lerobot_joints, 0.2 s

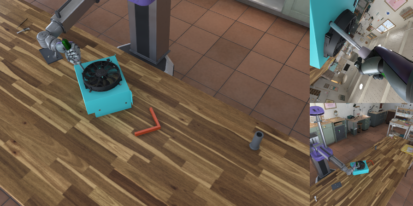R joints -5 81 251 -89 88 0, 790 289 260, 56 82 -9, -81 57 14, 0, tips 35 64 102, 19 32 75, 6 29 74, -7 27 69, -18 29 64. Torso joints 650. Base. Camera 1492 1259 1344, -51 -37 -77, -59 81 0
{"j1.pos": -4.7, "j2.pos": 81.2, "j3.pos": 250.9, "j4.pos": -88.8, "j5.pos": 87.9, "j6.pos": 0.5, "grip.pos": 0, "thumb_x.pos": 35.4, "thumb_y.pos": 64.3, "thumb_z.pos": 102.2, "index_x.pos": 18.5, "index_y.pos": 31.8, "index_z.pos": 74.7, "middle_x.pos": 5.7, "middle_y.pos": 28.6, "middle_z.pos": 73.7, "ring_x.pos": -7.5, "ring_y.pos": 26.6, "ring_z.pos": 68.9, "little_x.pos": -18.1, "little_y.pos": 28.9, "little_z.pos": 64.3, "t1.pos": 650.0, "forward.pos": 0.0, "left.pos": 0.0, "turn_left.pos": 0.0}

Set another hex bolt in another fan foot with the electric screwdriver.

{"j1.pos": -4.8, "j2.pos": 81.5, "j3.pos": 251.6, "j4.pos": -89.1, "j5.pos": 87.7, "j6.pos": 0.9, "grip.pos": 0, "thumb_x.pos": 34.7, "thumb_y.pos": 65.8, "thumb_z.pos": 102.2, "index_x.pos": 18.9, "index_y.pos": 31.2, "index_z.pos": 73.4, "middle_x.pos": 5.8, "middle_y.pos": 29.2, "middle_z.pos": 73.8, "ring_x.pos": -7.9, "ring_y.pos": 26.5, "ring_z.pos": 68.4, "little_x.pos": -16.2, "little_y.pos": 29.2, "little_z.pos": 57.5, "t1.pos": 650.1, "forward.pos": 0.0, "left.pos": -0.1, "turn_left.pos": 0.0}
